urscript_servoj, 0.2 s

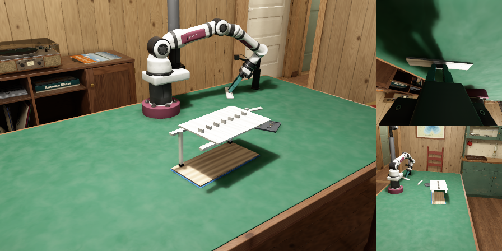R joints -83 72 51 -18 105 -9, -13 429 22, -34 -45 -83, 80 -60 0, 17. Camera 1231 -710 570, -75 52 -41, 57 82 0
servoj([-1.4471, 1.2601, 0.8988, -0.3056, 1.8358, -0.1569])
rq_move(201)

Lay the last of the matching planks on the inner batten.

servoj([-1.4471, 1.2531, 0.9022, -0.3081, 1.8407, -0.1583])
rq_move(255)
